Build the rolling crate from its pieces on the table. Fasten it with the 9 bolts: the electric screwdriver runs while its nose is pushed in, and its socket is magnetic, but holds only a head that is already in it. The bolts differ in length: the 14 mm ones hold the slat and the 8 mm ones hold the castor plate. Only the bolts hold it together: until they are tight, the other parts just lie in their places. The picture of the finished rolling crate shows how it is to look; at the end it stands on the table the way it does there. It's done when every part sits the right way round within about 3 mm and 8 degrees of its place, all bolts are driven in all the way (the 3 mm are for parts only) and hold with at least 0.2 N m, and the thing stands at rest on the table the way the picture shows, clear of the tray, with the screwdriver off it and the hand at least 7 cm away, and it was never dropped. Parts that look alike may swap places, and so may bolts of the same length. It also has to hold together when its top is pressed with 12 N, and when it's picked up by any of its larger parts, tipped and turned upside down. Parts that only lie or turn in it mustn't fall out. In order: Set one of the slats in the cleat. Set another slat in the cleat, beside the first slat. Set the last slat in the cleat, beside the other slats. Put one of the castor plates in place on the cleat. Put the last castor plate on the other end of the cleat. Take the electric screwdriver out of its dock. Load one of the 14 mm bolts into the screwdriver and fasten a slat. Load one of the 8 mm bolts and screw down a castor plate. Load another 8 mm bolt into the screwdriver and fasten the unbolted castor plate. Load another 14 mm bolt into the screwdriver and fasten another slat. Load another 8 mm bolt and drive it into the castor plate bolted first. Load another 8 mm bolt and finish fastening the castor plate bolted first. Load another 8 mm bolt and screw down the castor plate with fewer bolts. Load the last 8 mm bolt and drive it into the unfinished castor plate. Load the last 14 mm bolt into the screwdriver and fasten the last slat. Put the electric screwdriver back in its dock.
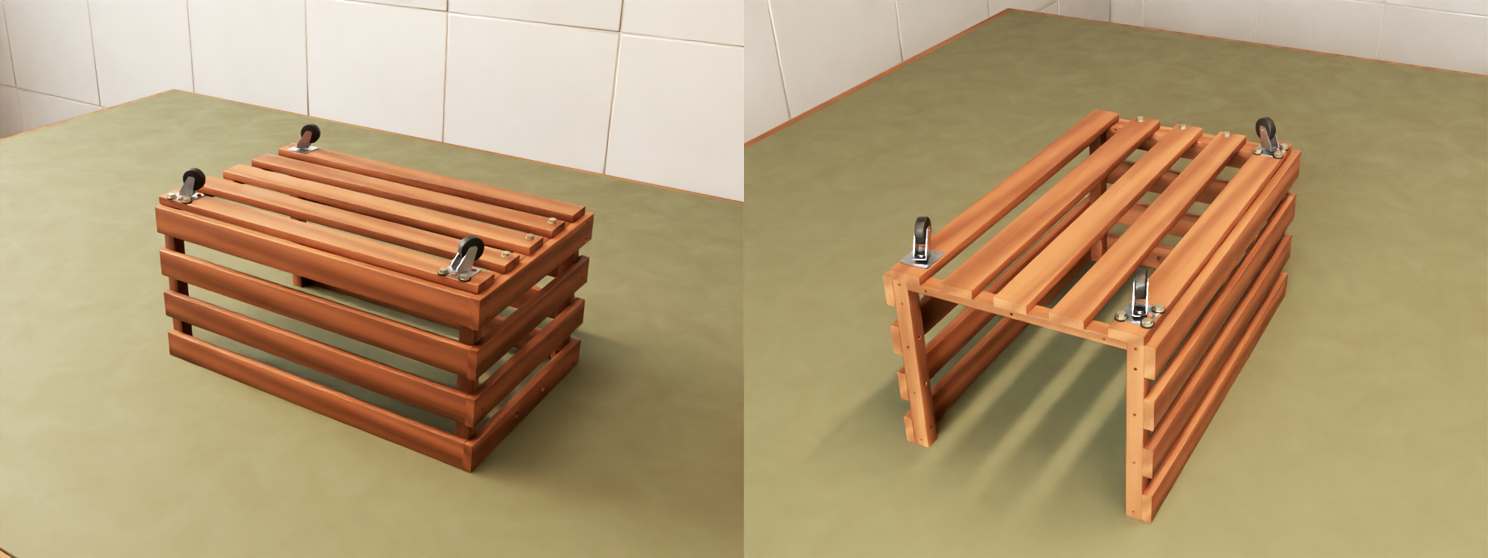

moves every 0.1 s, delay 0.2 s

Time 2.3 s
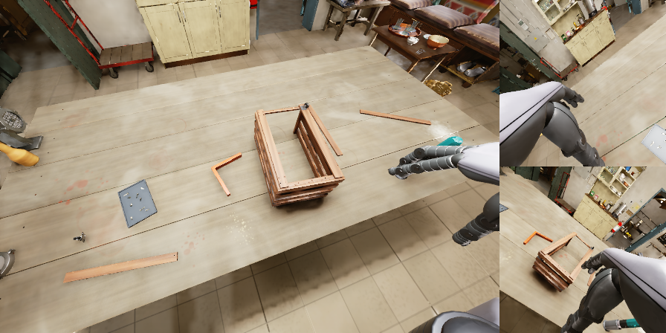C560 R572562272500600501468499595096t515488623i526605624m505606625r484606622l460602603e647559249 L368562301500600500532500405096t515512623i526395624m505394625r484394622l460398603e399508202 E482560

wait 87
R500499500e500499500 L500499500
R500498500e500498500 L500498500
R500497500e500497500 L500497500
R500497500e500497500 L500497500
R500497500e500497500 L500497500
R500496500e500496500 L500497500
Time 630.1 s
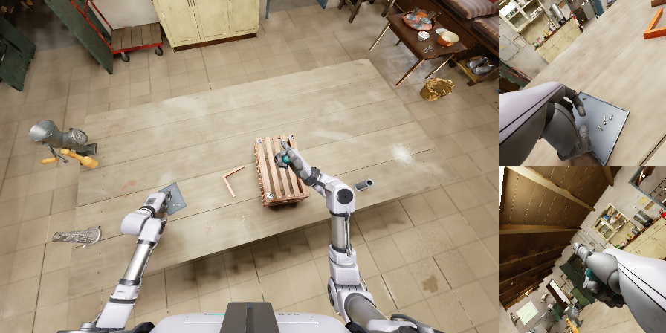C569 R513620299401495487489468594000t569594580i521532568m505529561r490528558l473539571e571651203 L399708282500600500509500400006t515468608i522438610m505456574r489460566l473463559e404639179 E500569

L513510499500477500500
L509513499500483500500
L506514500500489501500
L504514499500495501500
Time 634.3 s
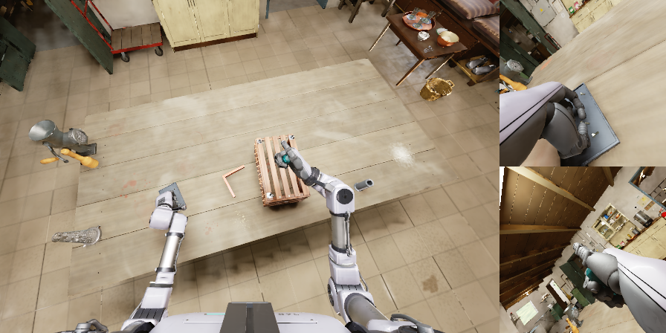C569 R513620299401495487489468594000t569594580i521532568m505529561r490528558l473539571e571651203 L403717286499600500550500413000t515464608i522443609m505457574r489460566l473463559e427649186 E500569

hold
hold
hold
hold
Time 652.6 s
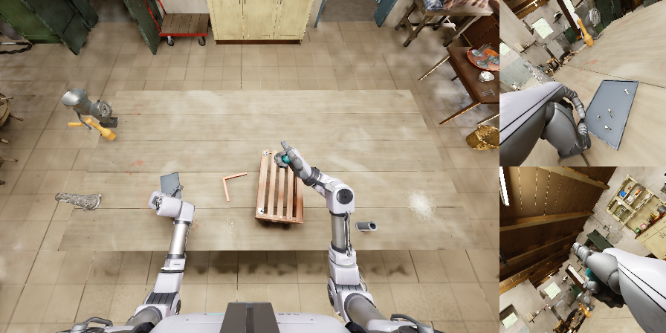C569 R515620298401495486488468594000t569594580i521532568m505529561r490528558l473539571e574651203 L399707286496600508596506471000t516464608i522442608m505456569r488459561l473461555e436651193 E500569

L502500507503471501500
L502501507503470501500t500501501i500499501m500500506r500501505l500501504
L503501507503470500500
L503501508503471500500
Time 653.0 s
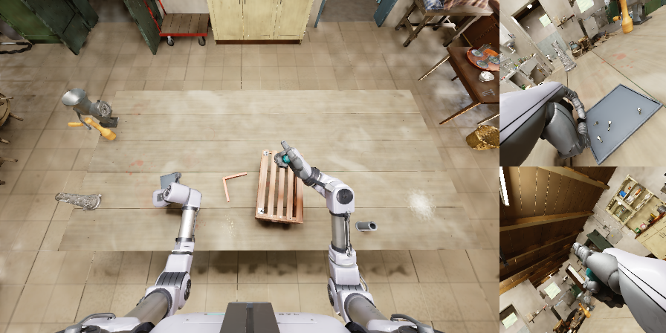C569 R515620298401495486488468594000t569594580i521532568m505529561r490528558l473539571e574651203 L399707289491599510598507516000t516464608i522443608m505456569r488459561l473461555e442653206 E500569

L502501508503470500500m500500501
L502502509503470500500
L502502508503471500500
L501502508503470500500
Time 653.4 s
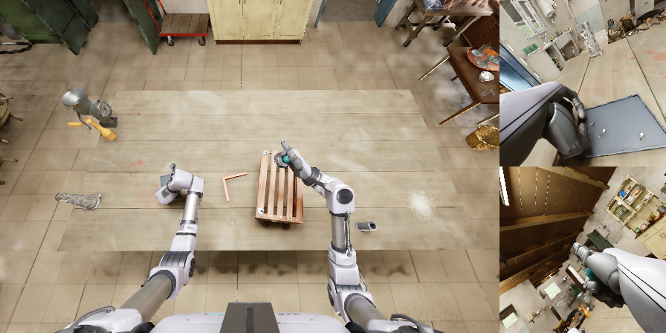C569 R515620298401495486488468594000t569594580i521532568m505529561r490528558l473539571e574651203 L400708292486598510582505557000t516465609i522442609m505456574r489460566l473462559e444651221 E500569

L502501508502471500500
L503502507502474500500
L505503505502478500500
L507505502502484500500
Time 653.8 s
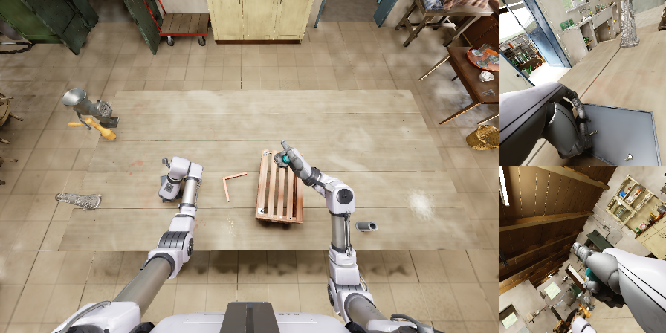C569 R515620298401495486488468594000t569594580i521532568m505529561r490528558l473539571e574651203 L401709296481598508550503587001t516465609i522442609m505457574r489460566l473462559e442646236 E500569

L508505501501490500500
L508505500501496499500
L505503500
hold
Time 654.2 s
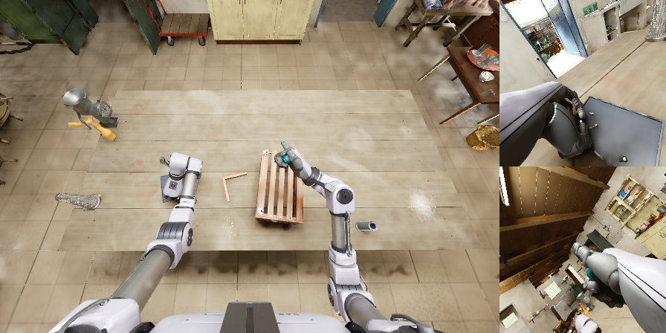C569 R515620298401495486488468594000t569594580i521532568m505529561r490528558l473539571e574651203 L404711296480598506530501595001t516465609i522442609m505457574r489460566l473462559e442643243 E500569

hold
hold
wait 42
L498502500
L497503501
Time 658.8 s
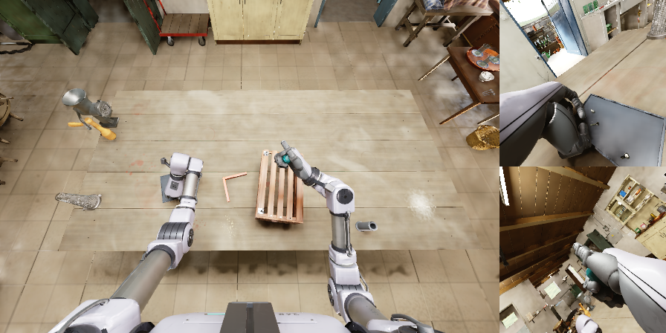C569 R515620298401496486488468594000t569594580i521532568m505529561r490528558l473539571e574651203 L405711296480598507531500595001t516465609i522442609m505457574r489460566l473462559e442643243 E500569

L496504502
L496504502500501500500
L496503501
L496503501
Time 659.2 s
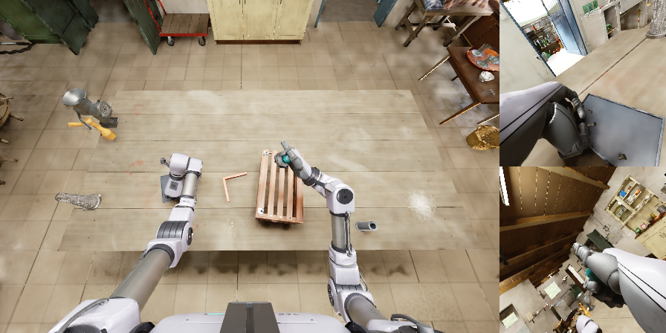C569 R515620298401496486488468594000t569594580i521532568m505529561r490528558l473539571e574651203 L403713297480598507531500595001t516465609i522442609m505457574r489460566l473462559e442643244 E500569

L496504502
L497505502
L498505501
L499506500
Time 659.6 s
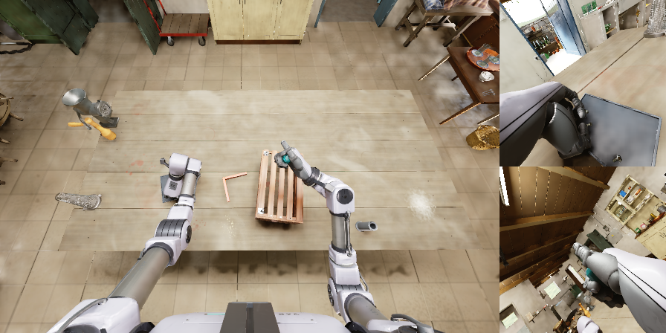C569 R515620298401496486488468594000t569594580i521532568m505529561r490528558l473539571e574651203 L402715297480598507532500595001t516465609i522442609m505457574r489460566l473462559e441642245 E500569

L499505500
hold
L500501501
hold
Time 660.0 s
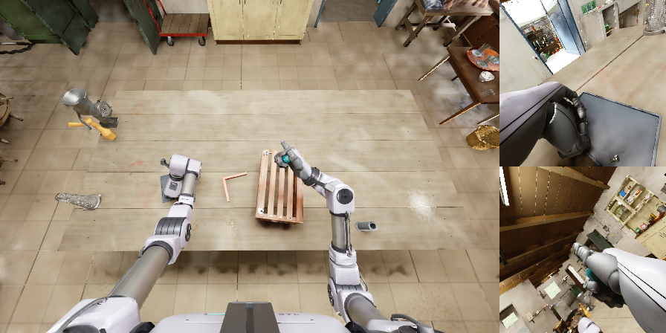C569 R515620298401495486488468594000t569594580i521532568m505529561r490528558l473539571e574651203 L401717297480598506532500595001t516465609i522442609m505457574r489460566l473462559e441641247 E500569

hold
L500500500
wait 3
L500501500
L500502500
hold
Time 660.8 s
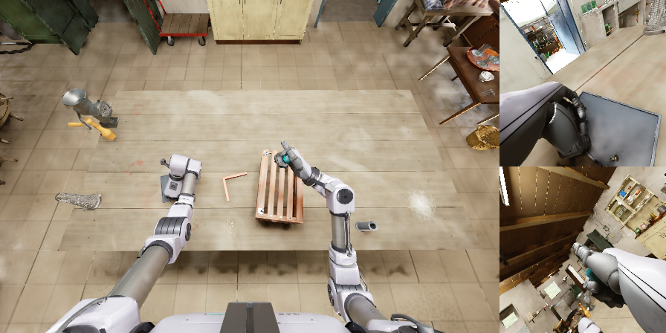C569 R515620298401496486488468594000t569594580i521532568m505529561r490528558l473539571e574651203 L401717297480598507532500595000t516465609i522442609m505457574r489460566l473462559e441641247 E500569

hold
hold
Lt500498500i500502500
Lt500496500i500505500
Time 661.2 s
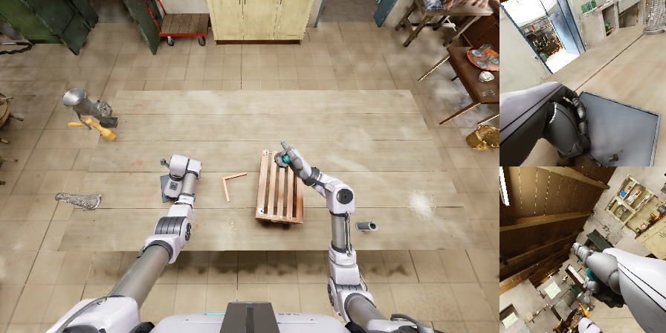C569 R515620298401496486488468594000t569594580i521532568m505529561r490528558l473539571e574651203 L401717298480598507532500595000t516464608i522442609m505457574r489460566l473462559e441641247 E500569

hold
Li499505500
L500500500t499498501i499504500
Lt500498501
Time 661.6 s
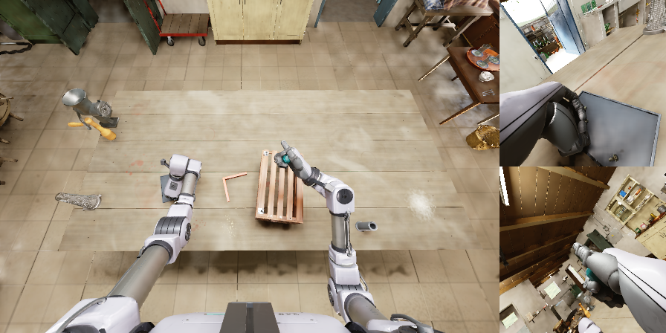C569 R515620298401496486488468594000t569594580i521532568m505529561r490528558l473539571e574651203 L401717297480598507532500595000t516461608i521446609m505457574r489460566l473462559e441641247 E500569

L500501500t500501500i500501499
Lt500500499i500501498m500500498r500500498l500500499
Lm500500497r500500497l500500498
L500500500t500498500i500502499m500500497
